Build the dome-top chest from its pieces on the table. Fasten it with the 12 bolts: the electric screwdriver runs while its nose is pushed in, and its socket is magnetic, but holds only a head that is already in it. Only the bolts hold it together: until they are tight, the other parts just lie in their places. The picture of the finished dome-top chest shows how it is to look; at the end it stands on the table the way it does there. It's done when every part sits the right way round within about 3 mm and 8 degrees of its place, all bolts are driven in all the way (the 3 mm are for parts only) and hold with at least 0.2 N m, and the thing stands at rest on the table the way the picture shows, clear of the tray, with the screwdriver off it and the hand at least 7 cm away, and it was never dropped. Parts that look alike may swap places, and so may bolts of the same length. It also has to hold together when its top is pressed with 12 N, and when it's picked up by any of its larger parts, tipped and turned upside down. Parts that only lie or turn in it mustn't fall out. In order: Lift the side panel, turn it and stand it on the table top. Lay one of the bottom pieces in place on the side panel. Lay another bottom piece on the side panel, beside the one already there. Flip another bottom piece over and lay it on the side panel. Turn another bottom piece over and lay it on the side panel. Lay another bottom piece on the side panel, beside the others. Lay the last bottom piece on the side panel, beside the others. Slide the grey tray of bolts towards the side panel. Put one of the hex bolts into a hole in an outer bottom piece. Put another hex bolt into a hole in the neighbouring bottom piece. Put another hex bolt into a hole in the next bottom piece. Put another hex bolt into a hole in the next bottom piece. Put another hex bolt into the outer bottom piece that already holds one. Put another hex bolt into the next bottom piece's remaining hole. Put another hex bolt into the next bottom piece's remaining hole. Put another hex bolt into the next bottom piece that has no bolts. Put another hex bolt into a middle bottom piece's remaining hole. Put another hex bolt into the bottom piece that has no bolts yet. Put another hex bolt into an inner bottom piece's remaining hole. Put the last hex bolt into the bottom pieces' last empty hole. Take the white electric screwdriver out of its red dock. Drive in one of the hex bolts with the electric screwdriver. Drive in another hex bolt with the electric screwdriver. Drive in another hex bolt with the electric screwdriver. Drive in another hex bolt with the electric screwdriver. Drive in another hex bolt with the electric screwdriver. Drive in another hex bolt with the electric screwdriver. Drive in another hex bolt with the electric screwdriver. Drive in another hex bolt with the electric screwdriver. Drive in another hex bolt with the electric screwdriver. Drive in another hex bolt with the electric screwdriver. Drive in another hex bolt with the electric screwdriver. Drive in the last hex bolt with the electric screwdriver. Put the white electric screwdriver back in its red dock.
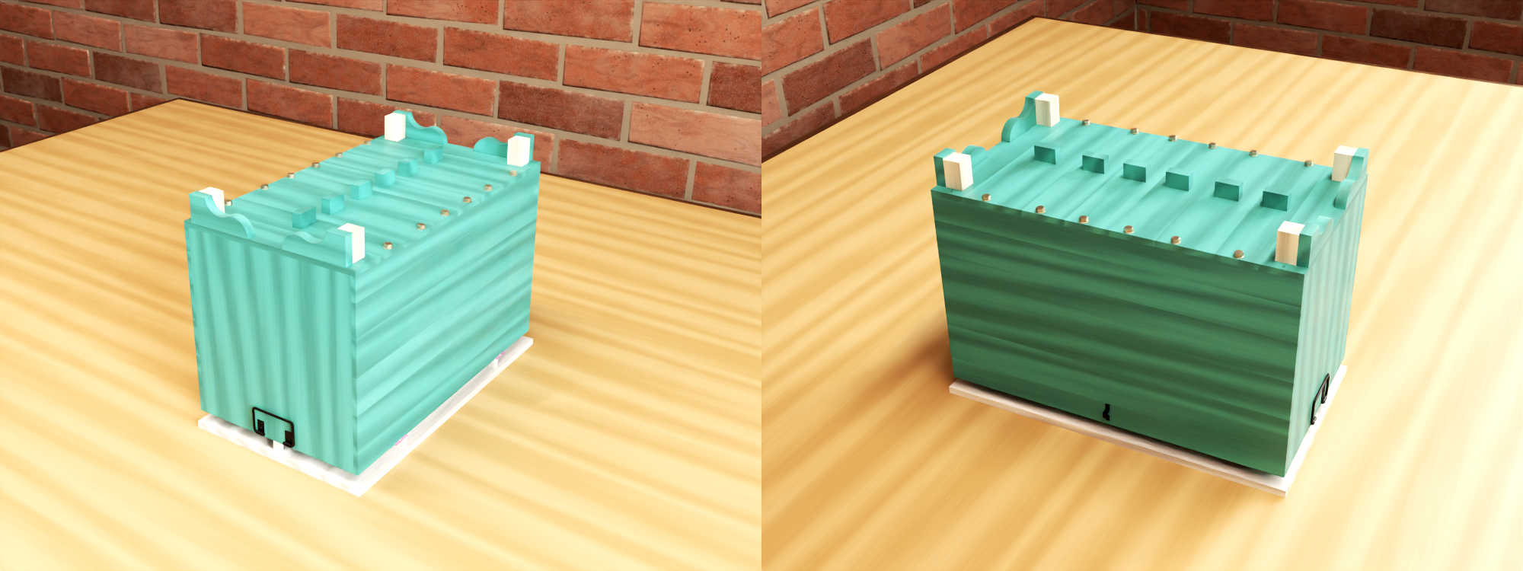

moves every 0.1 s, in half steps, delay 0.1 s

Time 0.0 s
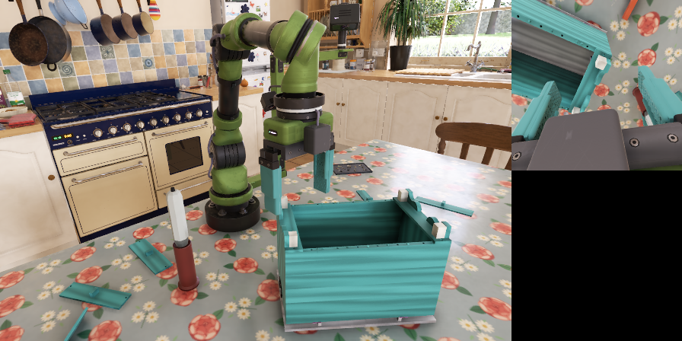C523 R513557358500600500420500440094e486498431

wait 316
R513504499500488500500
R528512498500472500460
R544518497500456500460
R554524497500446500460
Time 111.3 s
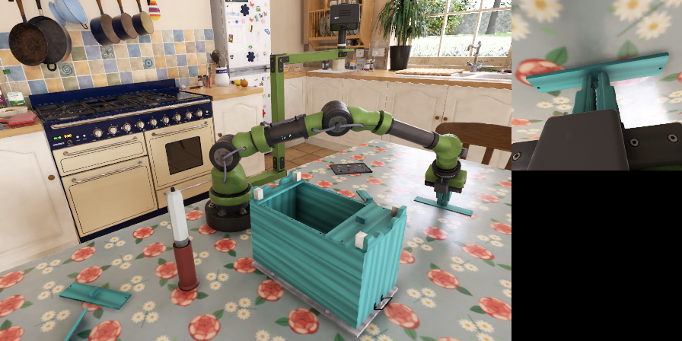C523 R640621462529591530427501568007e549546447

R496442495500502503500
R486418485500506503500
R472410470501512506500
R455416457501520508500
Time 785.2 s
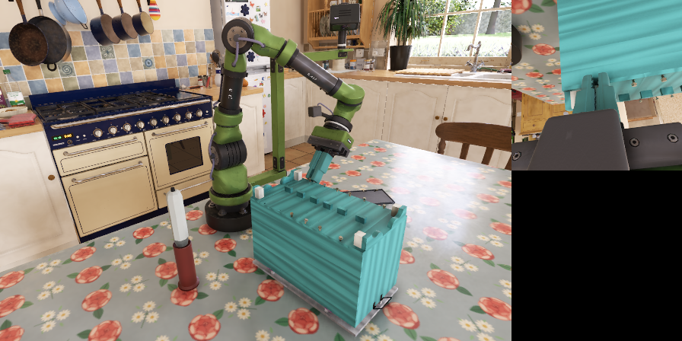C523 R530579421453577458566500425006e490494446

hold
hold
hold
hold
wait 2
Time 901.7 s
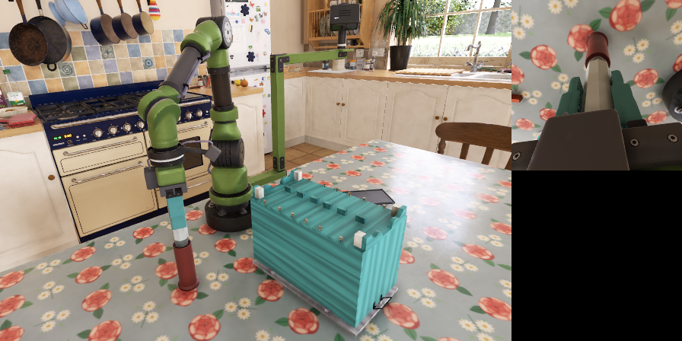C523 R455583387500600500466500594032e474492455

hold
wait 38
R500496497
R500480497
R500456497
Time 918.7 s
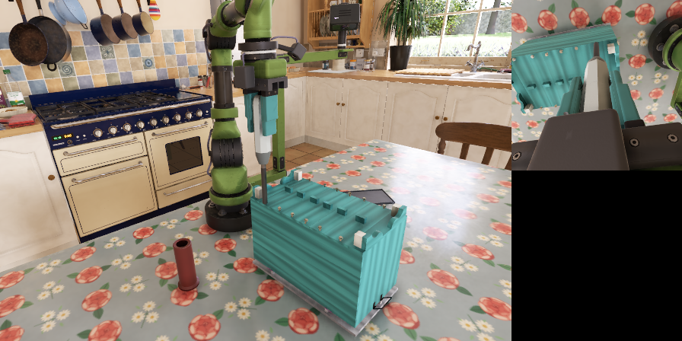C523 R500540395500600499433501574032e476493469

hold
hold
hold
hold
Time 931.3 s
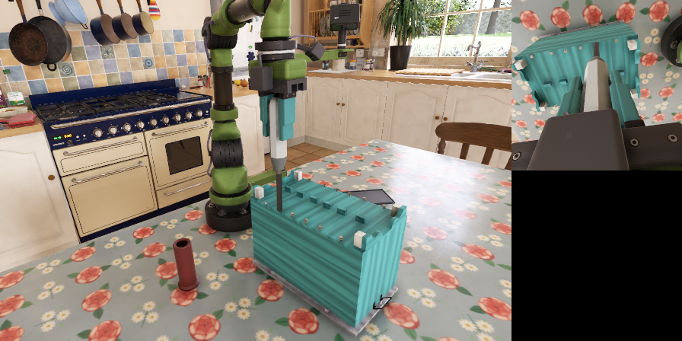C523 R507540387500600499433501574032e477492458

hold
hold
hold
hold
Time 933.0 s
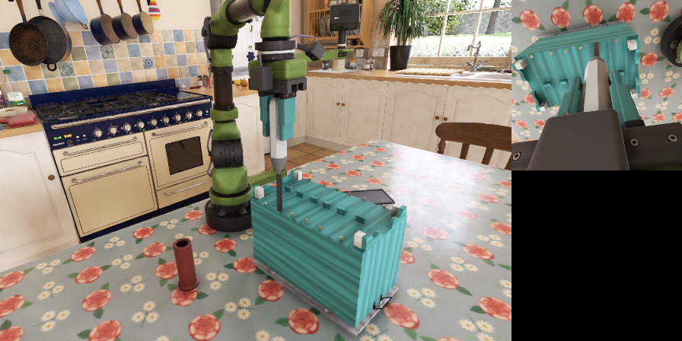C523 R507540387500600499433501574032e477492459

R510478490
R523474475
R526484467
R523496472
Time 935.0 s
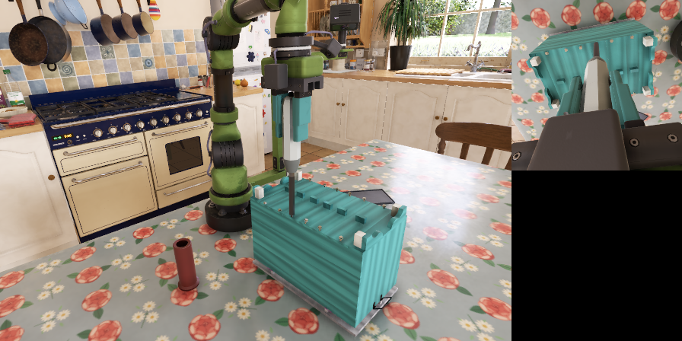C523 R513539381500600499433501574032e479493450

hold
hold
hold
hold
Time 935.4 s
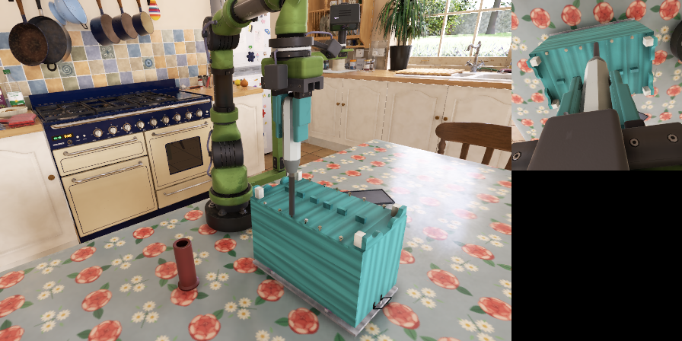C523 R513539381500600499433501574032e479493450

R500510500
hold
hold
hold
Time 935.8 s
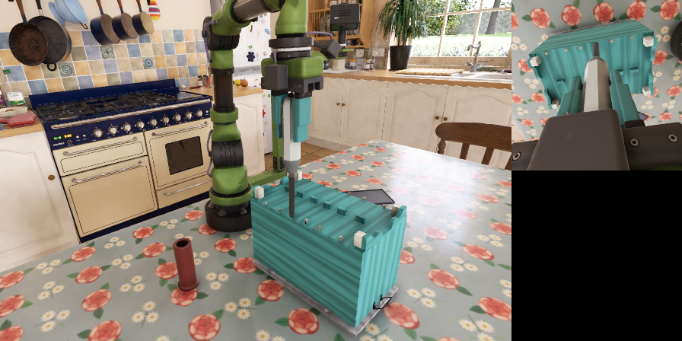C523 R513539381500600499433501574032e479493450

hold
hold
hold
R501510498
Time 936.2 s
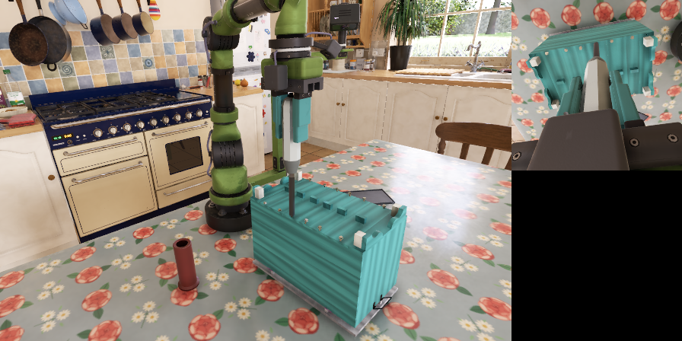C523 R513539381500600499433501574032e479493450

hold
hold
R500510500
hold
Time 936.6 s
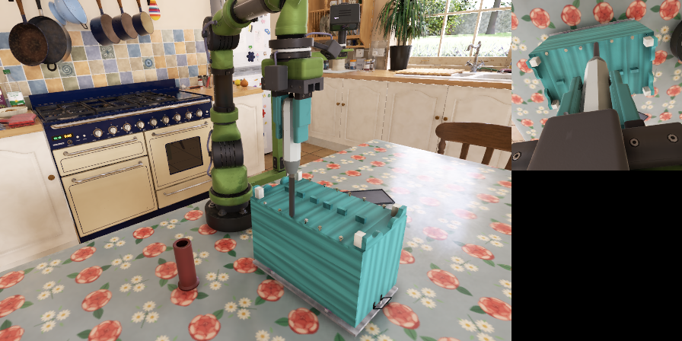C523 R513539381500600499433501574032e479493450

hold
hold
hold
hold
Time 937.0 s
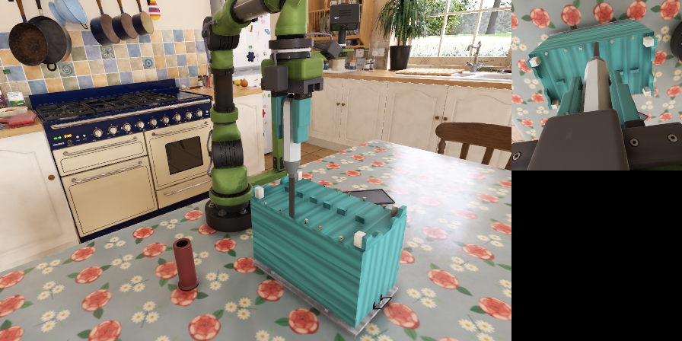C523 R513539381500600499433501574032e479493450

hold
hold
hold
hold
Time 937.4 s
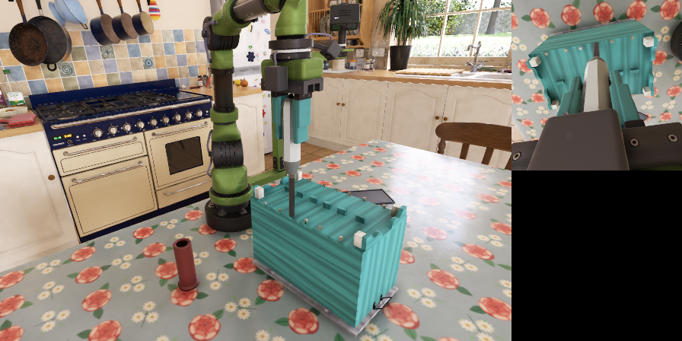C523 R513539381500600499433501574032e479493450

hold
hold
hold
hold
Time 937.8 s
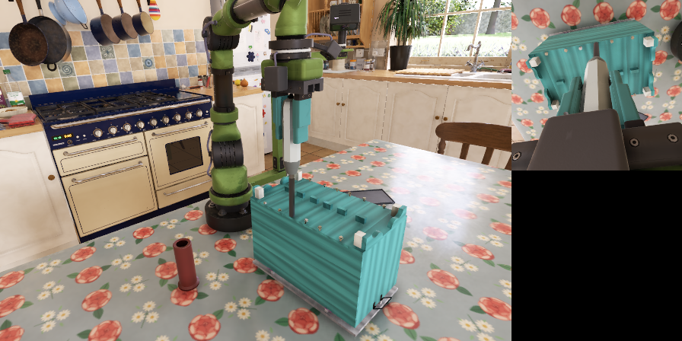C523 R513539381500600499433501574032e479493450

hold
R500508500
hold
hold
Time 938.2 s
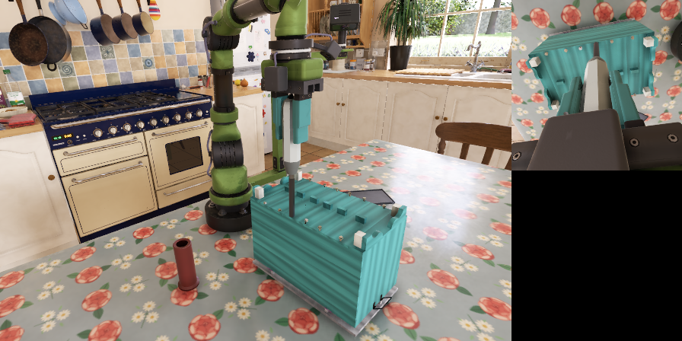C523 R513540381500600499433501574032e479493450

hold
hold
hold
hold
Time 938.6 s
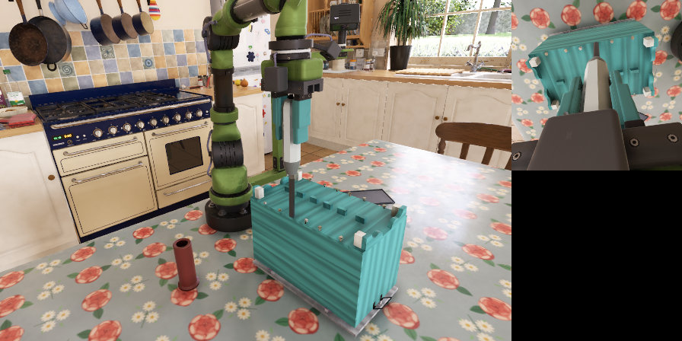C523 R513540381500600499433501574032e479493450

hold
hold
hold
hold
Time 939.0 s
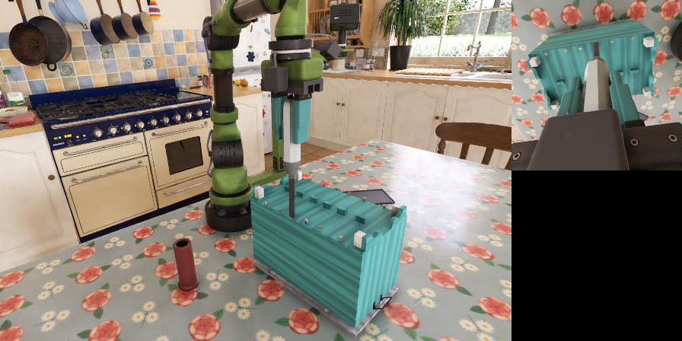C523 R513540381500600499433501574032e479493450

hold
hold
hold
hold
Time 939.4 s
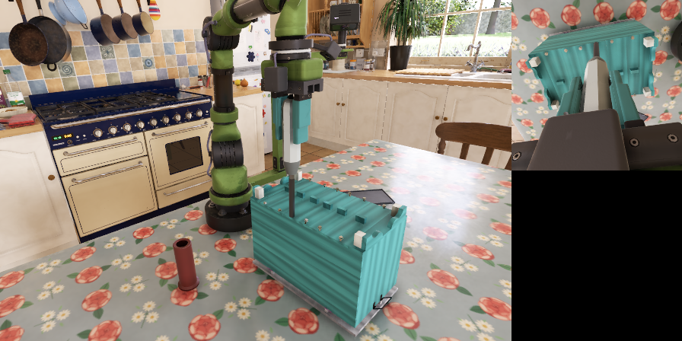C523 R513540381501600499433501574032e479493450

hold
hold
hold
hold
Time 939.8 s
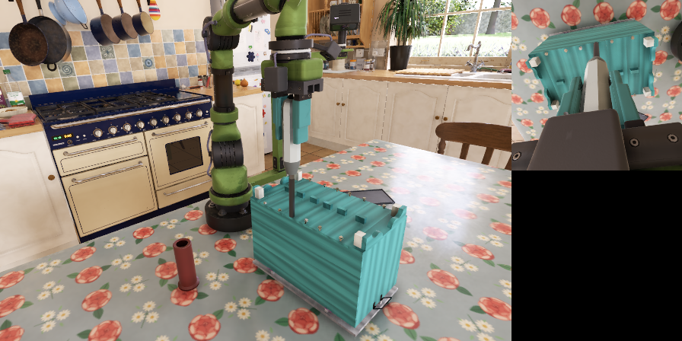C523 R513540381501600499433501574032e479493450

hold
hold
hold
hold
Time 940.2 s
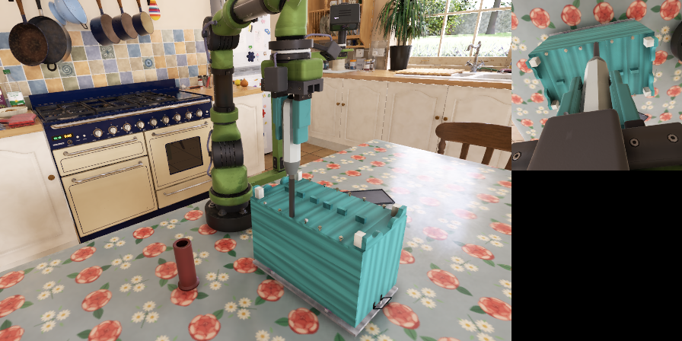C523 R513540381501600499433501574032e479493450

hold
hold
hold
hold
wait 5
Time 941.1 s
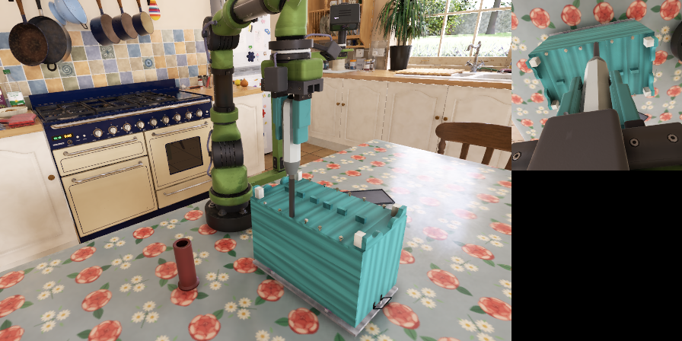C523 R513540381501600499433501574032e479493450

hold
hold
hold
hold
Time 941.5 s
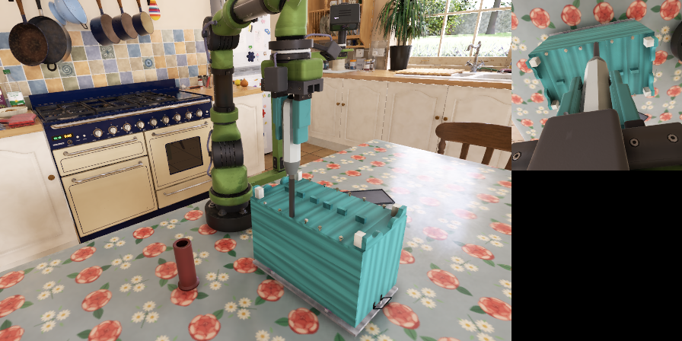C523 R513540381501600499433501574032e479493450

hold
hold
hold
hold
hold
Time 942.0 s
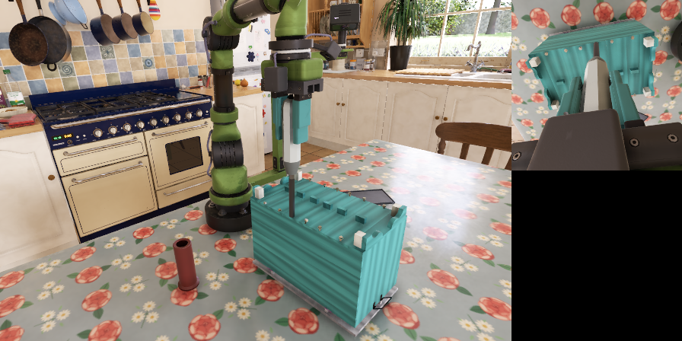C523 R513540381501600499433501574032e479493450

hold
R501498498
R501484498
R510478490
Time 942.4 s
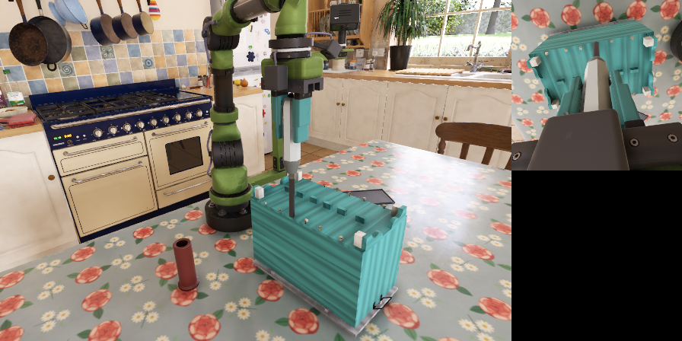C523 R513539381500600500433500574032e479493450

R523474475
R528484468
R522498474
R515506483
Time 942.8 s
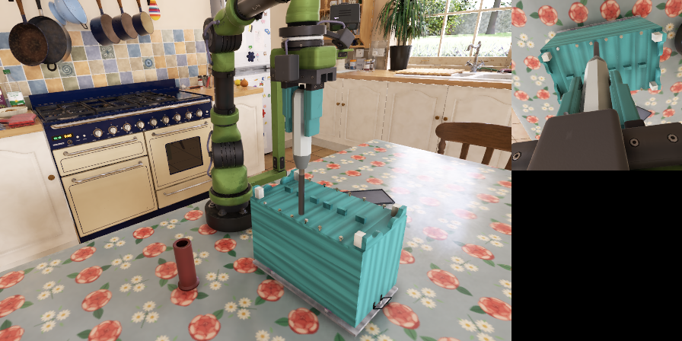C523 R517535376501600500433501574032e480494444

R508508493
R501508498
R499506502
R500504500
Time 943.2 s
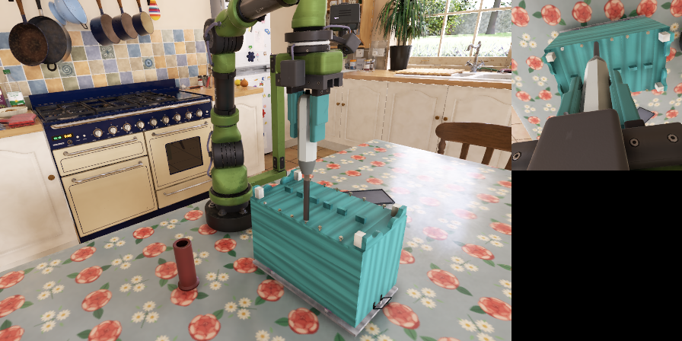C523 R519537375501600499433501574032e481494441

R500508500
R500510500
R497510500
R497512500
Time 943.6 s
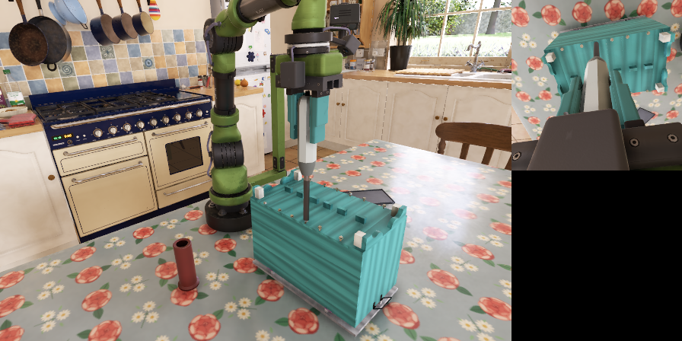C523 R519538375501600499433501574032e481494442

R497514500
hold
R498512499
hold
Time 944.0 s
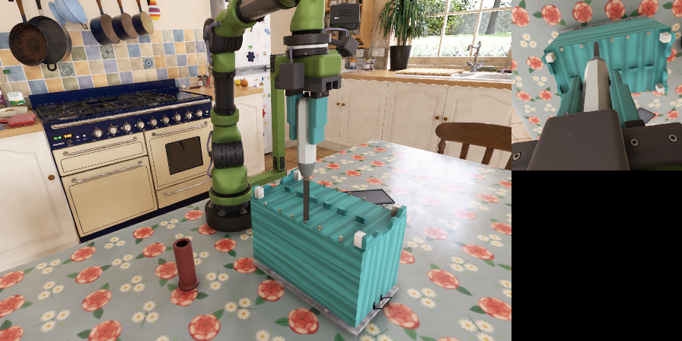C523 R519538375501600499433502574032e481494442

R498514499
hold
hold
hold
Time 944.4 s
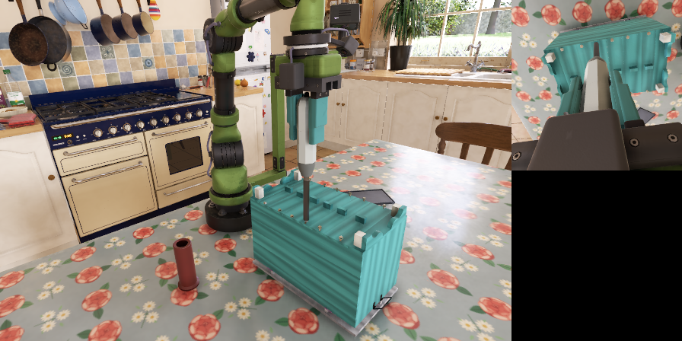C523 R519538375501600499433502574032e481494442

hold
hold
R500516500
hold
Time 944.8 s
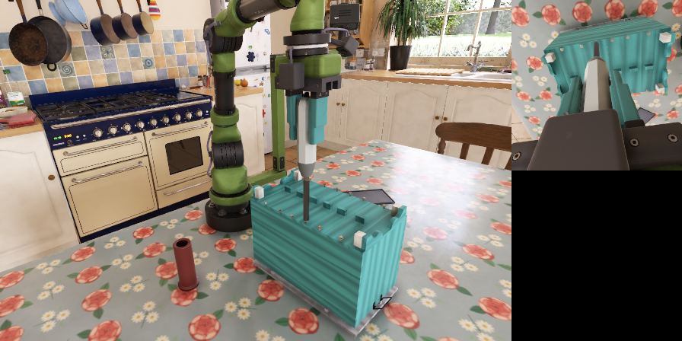C523 R519538375501600499433502574032e481494442

hold
hold
hold
hold
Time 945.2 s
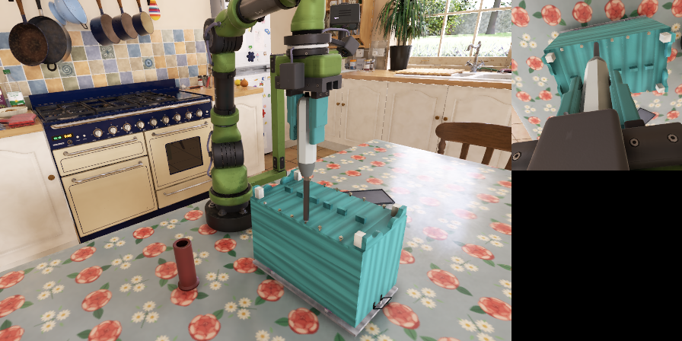C523 R519538375501600499433502574032e481494442

R498518499
hold
hold
hold
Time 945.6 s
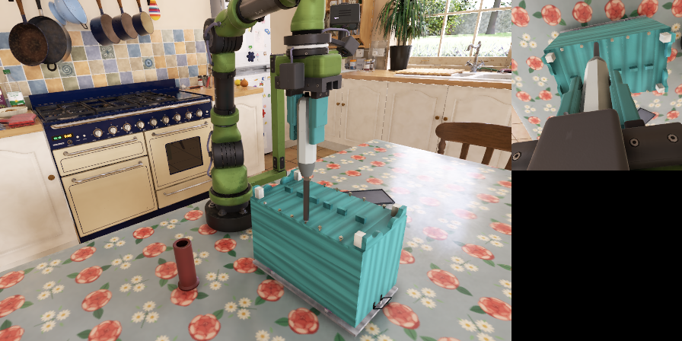C523 R519538375501600499433502574032e481494442

hold
hold
hold
R498520499
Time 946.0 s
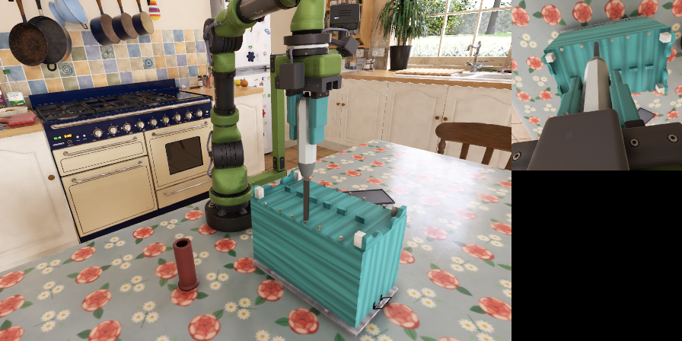C523 R519538375501600499433502574032e481494442

hold
hold
hold
hold
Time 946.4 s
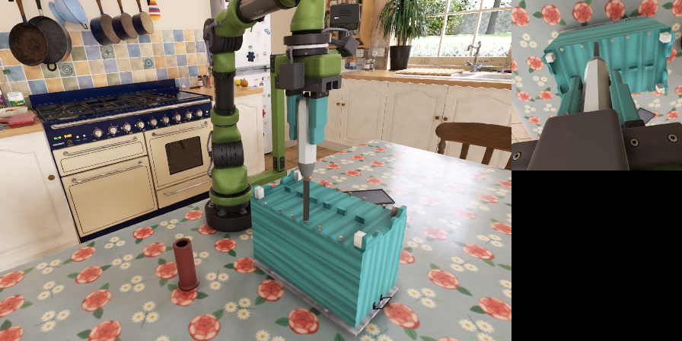C523 R519538375501600499433502574032e481494442

R498522499
hold
hold
hold
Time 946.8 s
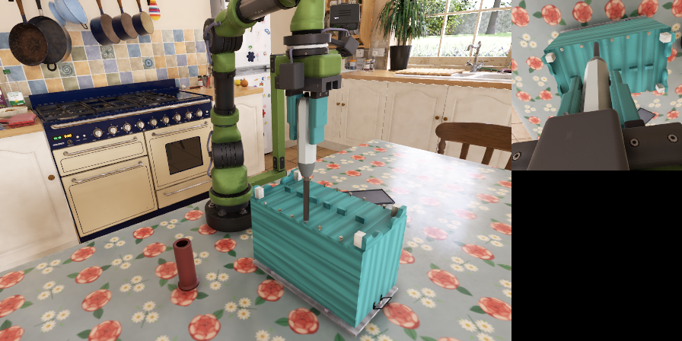C523 R519538375501600499433502574032e481494442

hold
hold
hold
hold
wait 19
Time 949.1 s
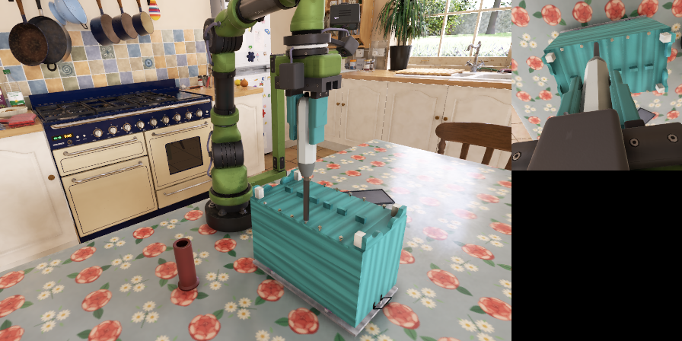C523 R519538375501600499433502574032e481494442

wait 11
R498516499
R498512499
R498510499
hold
R500514500
R500520500
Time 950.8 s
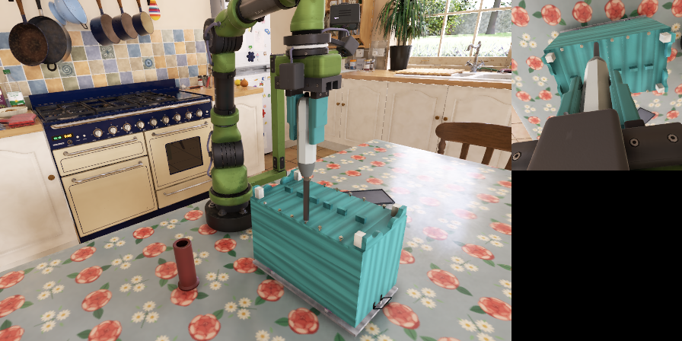C523 R519538375501600499433501574032e481494442

R500522500
hold
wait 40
R498518499
R498504499
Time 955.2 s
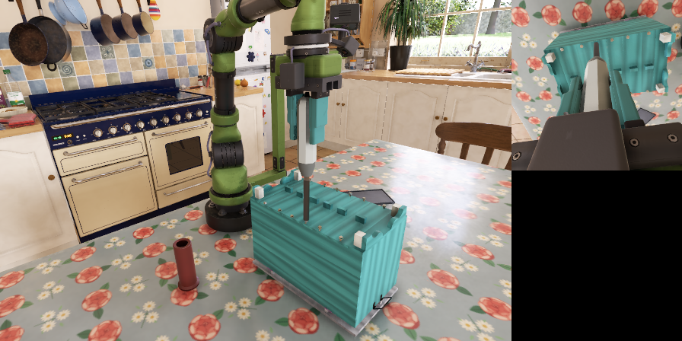C523 R519538375501600499433502574032e481494442

R498484499
R500470500
R501466498
R501476498
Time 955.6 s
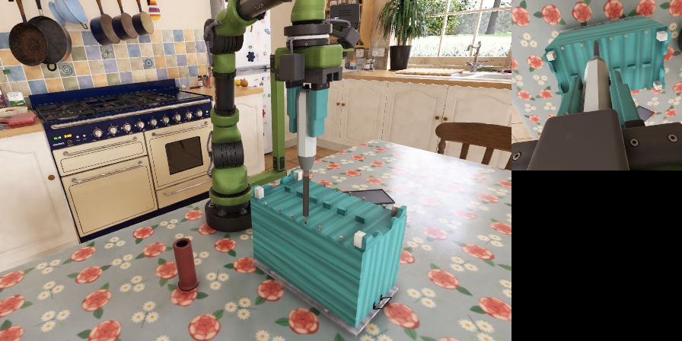C523 R519534375501600500433501574032e481494441

hold
hold
hold
hold
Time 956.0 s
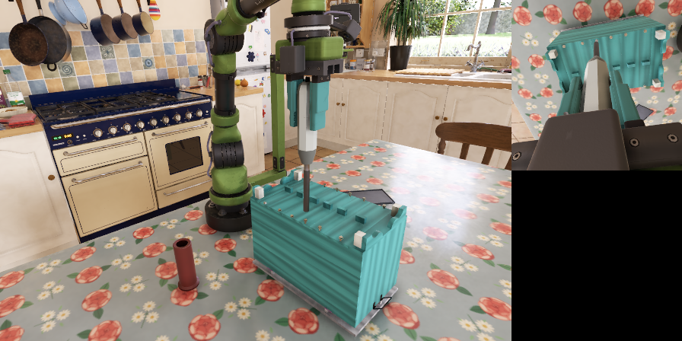C523 R519532375501600500433501574032e481495440

hold
hold
hold
hold
